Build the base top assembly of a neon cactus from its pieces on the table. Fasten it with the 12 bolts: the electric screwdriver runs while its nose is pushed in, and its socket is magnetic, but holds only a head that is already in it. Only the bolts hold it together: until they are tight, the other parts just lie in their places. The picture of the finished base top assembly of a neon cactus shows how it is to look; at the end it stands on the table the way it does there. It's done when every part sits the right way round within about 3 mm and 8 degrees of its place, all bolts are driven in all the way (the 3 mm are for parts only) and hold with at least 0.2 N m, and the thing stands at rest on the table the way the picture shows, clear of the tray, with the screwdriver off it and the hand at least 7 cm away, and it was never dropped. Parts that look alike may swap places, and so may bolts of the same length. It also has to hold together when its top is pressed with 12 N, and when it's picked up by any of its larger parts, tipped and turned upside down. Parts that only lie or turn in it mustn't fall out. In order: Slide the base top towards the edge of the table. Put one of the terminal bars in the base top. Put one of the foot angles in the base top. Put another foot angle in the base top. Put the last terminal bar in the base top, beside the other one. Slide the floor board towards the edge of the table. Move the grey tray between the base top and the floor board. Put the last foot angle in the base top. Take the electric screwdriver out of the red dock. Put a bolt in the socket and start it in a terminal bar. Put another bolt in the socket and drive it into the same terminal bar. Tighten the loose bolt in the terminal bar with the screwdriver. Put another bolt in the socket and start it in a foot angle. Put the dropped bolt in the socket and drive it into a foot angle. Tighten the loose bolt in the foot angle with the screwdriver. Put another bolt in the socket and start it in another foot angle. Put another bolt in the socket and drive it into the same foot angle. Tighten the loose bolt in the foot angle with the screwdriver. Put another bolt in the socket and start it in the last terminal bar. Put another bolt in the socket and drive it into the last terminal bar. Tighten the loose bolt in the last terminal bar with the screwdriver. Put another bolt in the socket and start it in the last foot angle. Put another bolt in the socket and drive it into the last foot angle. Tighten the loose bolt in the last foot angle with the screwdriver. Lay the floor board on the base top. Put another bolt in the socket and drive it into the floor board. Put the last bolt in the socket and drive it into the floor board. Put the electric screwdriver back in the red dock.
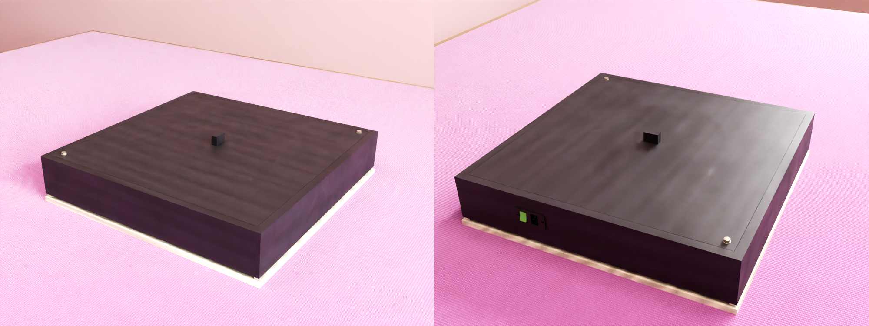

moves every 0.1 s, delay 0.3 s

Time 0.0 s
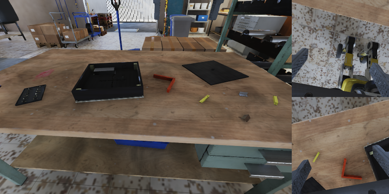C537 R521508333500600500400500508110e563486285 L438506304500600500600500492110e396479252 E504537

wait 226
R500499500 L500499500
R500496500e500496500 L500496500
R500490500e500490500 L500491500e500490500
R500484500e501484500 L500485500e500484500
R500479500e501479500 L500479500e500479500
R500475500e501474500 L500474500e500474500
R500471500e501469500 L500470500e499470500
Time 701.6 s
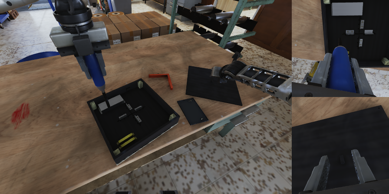C548 R602613391522568570595500470040e603553286 L458559326501600500594499533031e394520291 E499548

L452494495
L452493496
L453494497
L458496497e486501475
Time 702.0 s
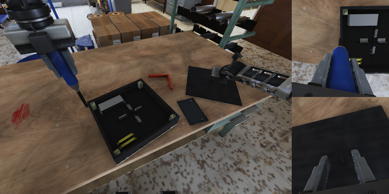C548 R602613391522568570595500470040e604553286 L437557324501600500594499533031e382522279 E499548

L469497498
L481497499
hold
hold
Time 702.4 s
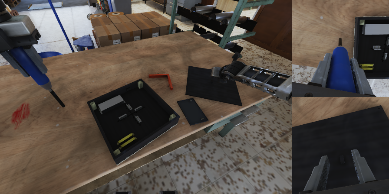C548 R602613391522568570595500470040e604553286 L419555324501600500594499533031e376523269 E499548

L501500500
hold
hold
hold
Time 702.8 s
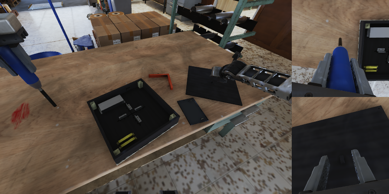C548 R602613391522568570595500470040e604553286 L415554324500600500594500533031e375523268 E499548

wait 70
R500502501500500500495
R500506503
R500512506500500500492
R501517509
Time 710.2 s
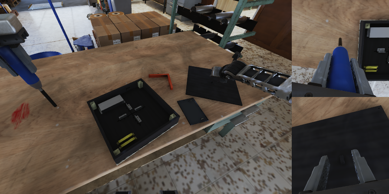C548 R602613392522568570595500470035e603553286 L416554324500600500594500533031e375523268 E499548

R501520510500500500497
R501519507
R501517504
R501513501
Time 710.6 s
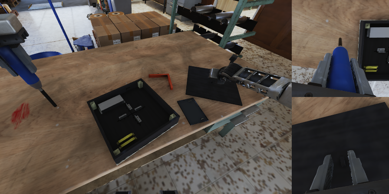C548 R602620395522568570595500470024e598556290 L416554324500600500594500533031e375523268 E499548

R500510500
R500506500
R500503500
hold
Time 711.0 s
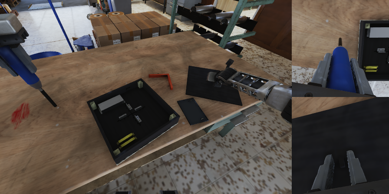C548 R602626396522568570595500470024e594560291 L416554324500600500594500533031e375523268 E499548

hold
R500500500500500500476
hold
hold
hold
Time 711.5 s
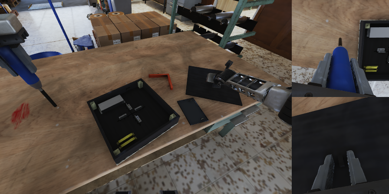C548 R602626396522568570595500470024e593560292 L416554324500600500594500533031e375523268 E499548

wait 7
R500500500
R500498500
R500494500
R500488500
R500480501
R501474500
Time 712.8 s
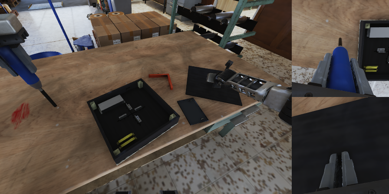C548 R602626396522568570595500470007e594560291 L416554324500600500594500533031e375523268 E499548

R500467501
R501461501500499500500
R499459500499497500500e513478497
R497459497497496499500
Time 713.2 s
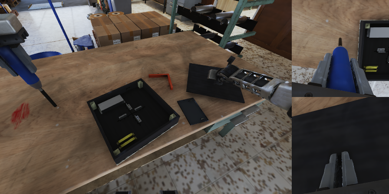C548 R602616396522568569595500470007e598555290 L416554324500600500594500533031e375523268 E499548

R493465495495492498500
R488472493492488497500
R481482489490484497500
R473490485488481496500
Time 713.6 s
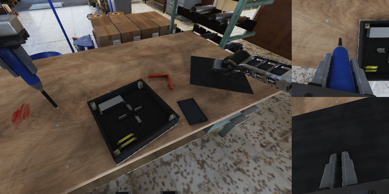C548 R601600395519571568597497477007e603547288 L416555324500600500594500533031e375523268 E499548

R467495483488480496500
R463497482488479497500
R462499480489478498500
R462500479490478498500
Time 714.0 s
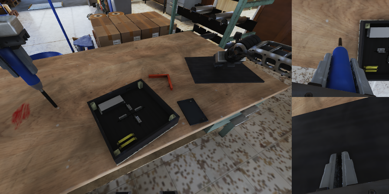C548 R590595389506581558599490504007e605542288 L416555324500600500594500533031e375523268 E499548

R461500479491477499500
R460500480491477500500
R461500480491477500500
R463500480492477501500
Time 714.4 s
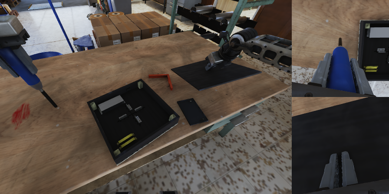C548 R576595382494589546594490533007e604541289 L416555324500600500594500533031e375523268 E499548

R463500480493476502500
R464501480494476503500
R463500480494476504500
R463499479495477505500
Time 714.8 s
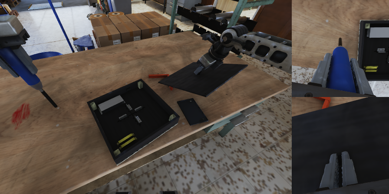C548 R560595374479593529576497565007e600542292 L416555324500600500594500533031e375523268 E499548

R462498480496477506500
R462498480496477506500
R463499480496477507500
R463499479497477508500
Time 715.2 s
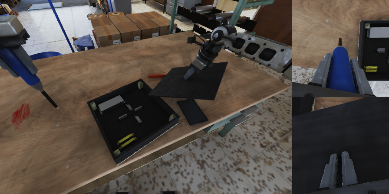C548 R543596365466593512549506587007e596543296 L416555324500600500594500533031e375523268 E499548

R463499479498477510500
R463498478498477510500
R464499479499478511500
R463499480499479512500
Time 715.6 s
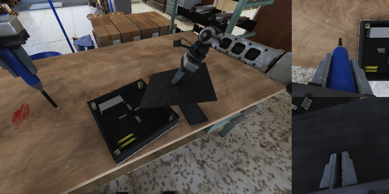C548 R527596357455589494515514598007e589547299 L416555324500600500594500533031e375523268 E499548

R464499480499479513500
R463497479500480514500
R464497479501482514500
R464496480501483513500
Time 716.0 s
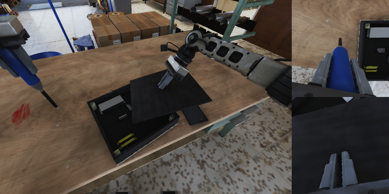C548 R511596348445580476480515597007e580551302 L416555324500600500594500533031e375523268 E499548

R464498480500486510500
R464500481500490508500e479505504
R469506484500494505500
R475513488500497503500
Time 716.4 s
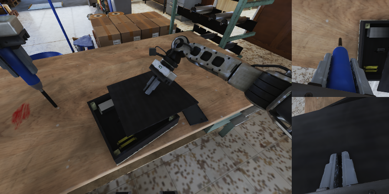C548 R493595339439568459450507586007e571556304 L416555324500600500594500533031e375523268 E499548

R482518492
R489520495
R495516498
R499512499
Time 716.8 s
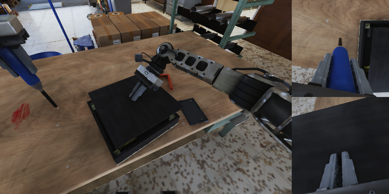C548 R482599333438565456445504583007e564559304 L416555324500600500594500533031e375523268 E499548

R501506500
hold
hold
hold
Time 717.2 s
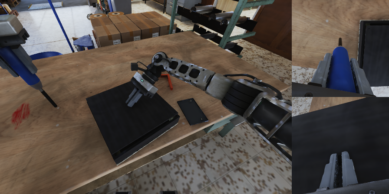C548 R481605333438565456445504583007e562561303 L416555324500600500594500533031e375523268 E499548

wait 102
R500502499
R500506499
R500509499
R501509500
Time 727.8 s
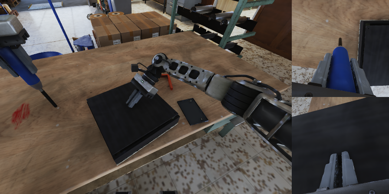C548 R481606333438565456445504583007e562561303 L416555324500600500594500533031e375523268 E499548

R501508500
R500506500
R500503501
R501501502
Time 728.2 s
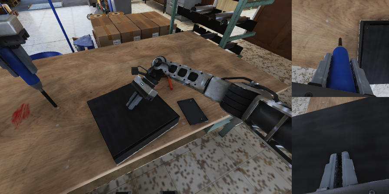C548 R481609333438565456445504583007e561563302 L416555324500600500594500533031e375523268 E499548

R501500503
R501499505
R501498505
R501498505
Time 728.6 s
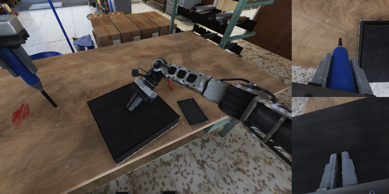C548 R481611333438565456445504583007e560563302 L416555324500600500594500533031e375523268 E499548

R501499504
R501500504
R502500505
R501500505501500500500
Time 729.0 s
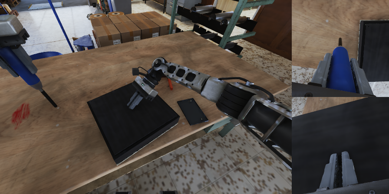C548 R481611335438565456445504583007e558563303 L416555324500600500594500533031e375523268 E499548

R501501505
R502502504502500500500
R502503504503501499500
R501503504503501499500
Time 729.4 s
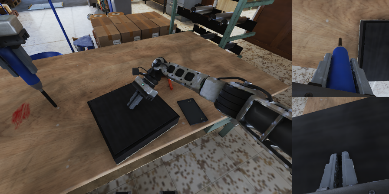C548 R481611335439565455444504583007e558563303 L416555324500600500594500533031e375523268 E499548

R501502504503501500500
R501503504503500500500
R501503503
R500503502502501499500
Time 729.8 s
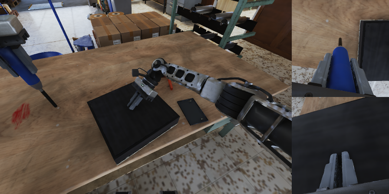C548 R481612335439566457444502583007e559563303 L416555324500600500594500533031e375523268 E499548

R500502501
R500502500
R500502499
hold
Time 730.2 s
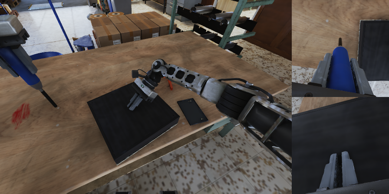C548 R481613335439568459445501583007e559563303 L416555324500600500594500533031e375523268 E499548

R500502498
hold
hold
hold
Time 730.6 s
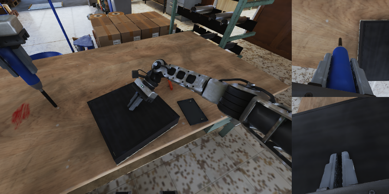C548 R481613335439568459445500583007e560564302 L416555324500600500594500533031e375523268 E499548

hold
hold
hold
R500501499
hold
R500500499500499500516
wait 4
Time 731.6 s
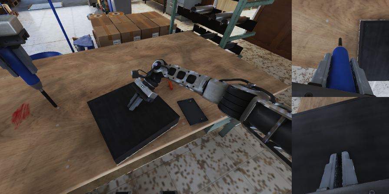C548 R481613335439568459444500583023e560564302 L416555324500600500594500533031e375523268 E499548

R500497501
R500494501
R500489500501500500500
R502485500501500499505
R509484500504497499500
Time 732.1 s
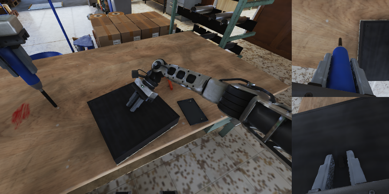C548 R481611335439568459444500583023e560563303 L416555324500600500594500533031e375523268 E499548

R521487500509493498508
R534492500514488497500
R543496500519484497507
R549499501521481496500
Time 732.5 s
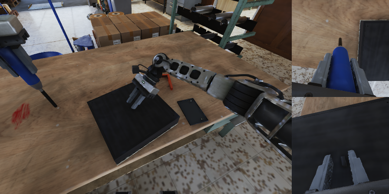C548 R485606335442572461440495580037e566560303 L416555324500600500594500533031e375523268 E499548

R551499502520479494508
R552499502519478493500
R552499501518478493508
R553498501517478492500
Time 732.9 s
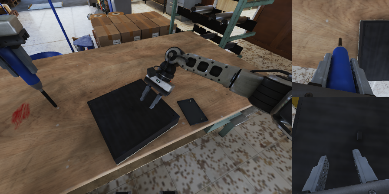C548 R505605335457585471421480558052e580555301 L416555324500600500594500533031e375523268 E499548

R552497500516477491508
R551496500515476491500
R550497500513476490508
R550497501512477489500
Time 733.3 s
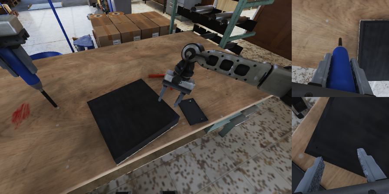C548 R530604335478596485404480518068e594549295 L416555324500600500594500533031e375523268 E499548

R550497500511478489500
R544501500508482491500
R535509500505488494500
R522515500502494497500
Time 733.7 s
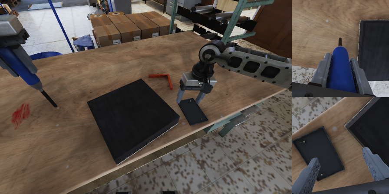C548 R549603335494600496401494486076e605544288 L416555324500600500594500533031e375523268 E499548

R510517500
R502512500
hold
R500501500
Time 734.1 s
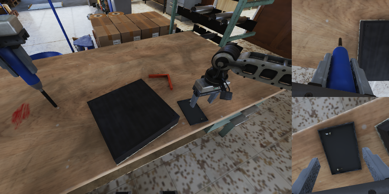C548 R559608335500600500403500475076e609545283 L416555324500600500594500533031e375523268 E499548

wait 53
R500500500500502500497 L500498500
R502501499500506500500 L500495500
R504503498500513500490 L503492500
R507505497500522500500 L512490500
